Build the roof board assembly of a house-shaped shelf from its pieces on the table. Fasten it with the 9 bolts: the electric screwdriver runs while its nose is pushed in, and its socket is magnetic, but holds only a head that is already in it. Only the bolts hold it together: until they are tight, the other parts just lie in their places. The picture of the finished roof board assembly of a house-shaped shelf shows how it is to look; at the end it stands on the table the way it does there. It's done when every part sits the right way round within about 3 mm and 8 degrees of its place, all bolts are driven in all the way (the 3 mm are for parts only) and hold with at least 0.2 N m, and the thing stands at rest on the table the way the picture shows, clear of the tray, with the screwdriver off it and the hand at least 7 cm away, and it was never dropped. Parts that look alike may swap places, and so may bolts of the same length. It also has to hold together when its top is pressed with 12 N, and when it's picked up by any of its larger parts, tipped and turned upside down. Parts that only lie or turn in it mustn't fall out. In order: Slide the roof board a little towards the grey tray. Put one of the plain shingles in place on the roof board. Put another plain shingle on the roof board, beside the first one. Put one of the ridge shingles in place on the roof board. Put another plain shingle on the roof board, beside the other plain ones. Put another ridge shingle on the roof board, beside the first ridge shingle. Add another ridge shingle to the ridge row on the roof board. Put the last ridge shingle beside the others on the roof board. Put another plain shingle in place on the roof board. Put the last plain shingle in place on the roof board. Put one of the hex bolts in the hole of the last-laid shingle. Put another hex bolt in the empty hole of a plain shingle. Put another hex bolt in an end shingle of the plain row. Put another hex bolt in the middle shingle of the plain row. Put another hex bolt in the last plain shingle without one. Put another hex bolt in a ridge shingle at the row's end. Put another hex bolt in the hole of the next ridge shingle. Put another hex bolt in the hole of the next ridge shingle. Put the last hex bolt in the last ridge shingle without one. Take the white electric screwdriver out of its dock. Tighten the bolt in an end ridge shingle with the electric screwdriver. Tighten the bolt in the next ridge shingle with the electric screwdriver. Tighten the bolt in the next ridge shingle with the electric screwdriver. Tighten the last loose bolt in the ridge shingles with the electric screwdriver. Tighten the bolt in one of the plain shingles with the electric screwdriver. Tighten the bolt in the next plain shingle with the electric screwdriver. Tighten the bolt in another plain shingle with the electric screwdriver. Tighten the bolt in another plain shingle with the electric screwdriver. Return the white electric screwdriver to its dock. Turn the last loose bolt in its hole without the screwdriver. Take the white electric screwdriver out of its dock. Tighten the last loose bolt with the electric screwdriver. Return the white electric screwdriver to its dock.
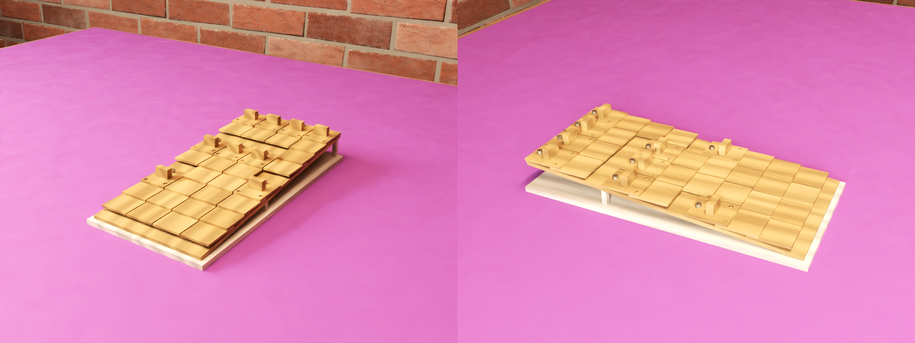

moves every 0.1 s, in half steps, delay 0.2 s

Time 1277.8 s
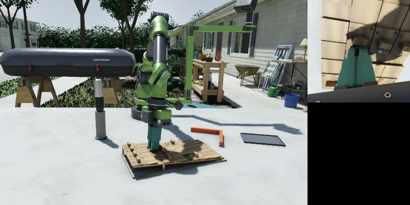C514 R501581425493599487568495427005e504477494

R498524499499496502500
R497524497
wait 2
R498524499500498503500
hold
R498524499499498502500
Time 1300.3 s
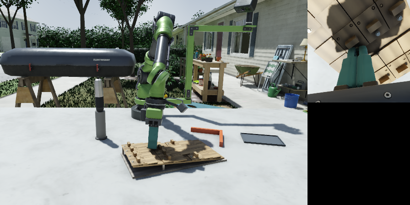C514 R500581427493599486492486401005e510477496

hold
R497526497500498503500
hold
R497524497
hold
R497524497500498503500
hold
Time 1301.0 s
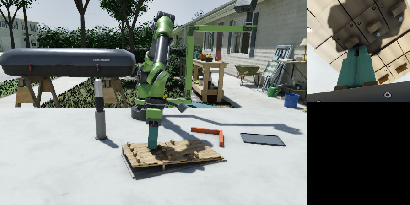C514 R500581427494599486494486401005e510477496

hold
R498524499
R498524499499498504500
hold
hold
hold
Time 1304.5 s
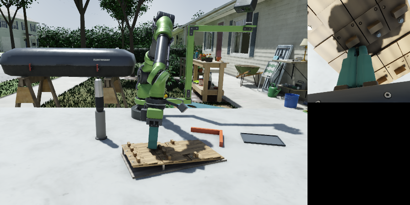C514 R500581426493599486498486401005e510477496

R497524497500498503500
hold
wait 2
R497524497500498503500
hold
hold
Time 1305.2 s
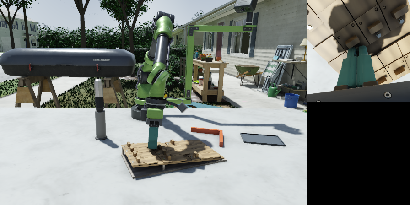C514 R500581426493599486499486401005e510477496

hold
R498524499500498503500
hold
hold
hold
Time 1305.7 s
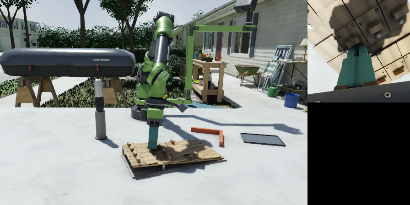C514 R500581426493599486501486401005e509477495

hold
R498524499500498503500
hold
hold
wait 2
R497524500500498503500
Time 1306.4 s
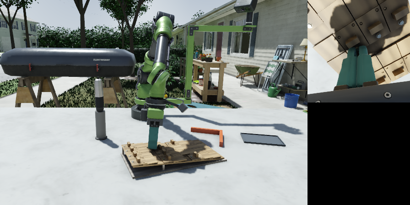C514 R500581426493599487502487401005e510477495

hold
R498524499
hold
hold
R496524499499498502500
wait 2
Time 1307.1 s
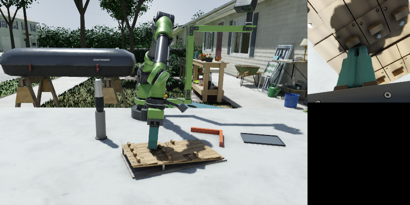C514 R500581426493599487503487401005e510477495

R497524497
R497524497500498503500
hold
hold
hold
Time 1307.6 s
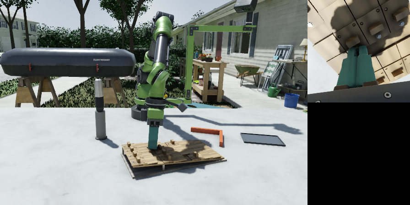C514 R500581426493599487505487401005e509477495

hold
R497524497500498503500
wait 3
R498524499499498504500
hold
hold
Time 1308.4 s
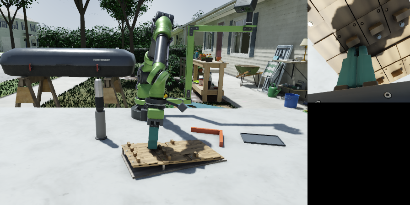C514 R500581426493599487506487401005e509477495

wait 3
R498524499499498502500
hold
hold
R498524499500498503500
hold
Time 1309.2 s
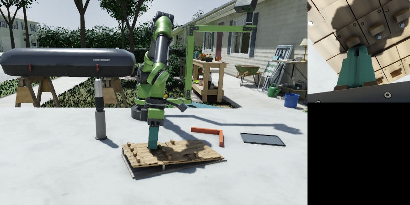C514 R500581426493599486508487401005e509477495

hold
hold
hold
R498524499500498503500
hold
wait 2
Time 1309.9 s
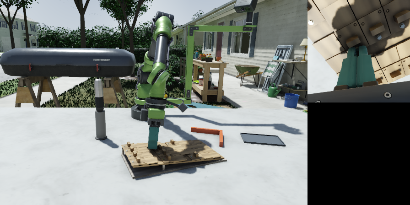C514 R500581426493599487510487401005e509477495

hold
R498524499500498503500
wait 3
R498524499499498502500
hold
hold
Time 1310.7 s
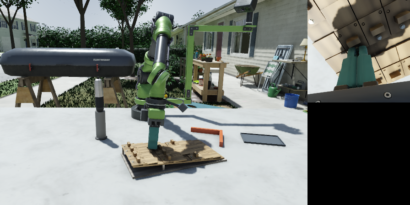C514 R500581426493599487511488401005e509477495

hold
R498524499500498503500
hold
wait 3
R500524500500498503500
hold
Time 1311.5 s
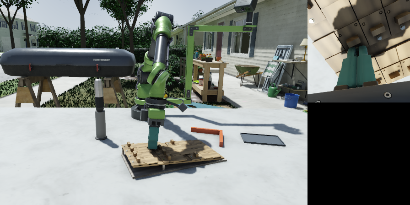C514 R500581426493599487512488402005e509477495

hold
hold
hold
hold
hold
hold
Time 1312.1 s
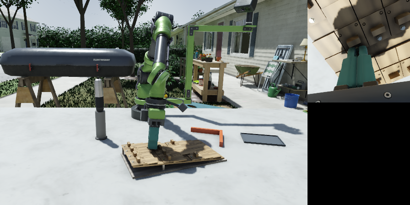C514 R500581426493599487513488402005e509477495

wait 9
R500524500499498502500
hold
R500524500500498503500
hold
R498524499
hold
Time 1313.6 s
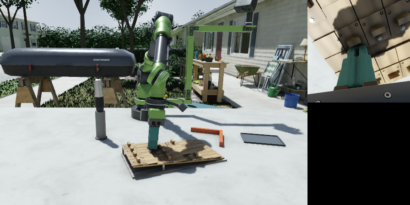C514 R500581426493599486514487402005e508477495

R498526499500498503500
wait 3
R498524499
R498524499500498503500
hold
R498524499497498503500
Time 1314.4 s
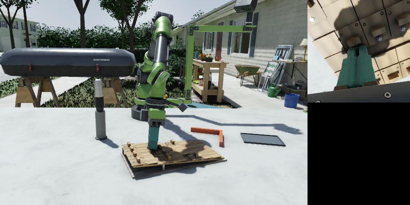C514 R500581426493599487516488402005e508477495

hold
R498524499500498503500
hold
R500524500
hold
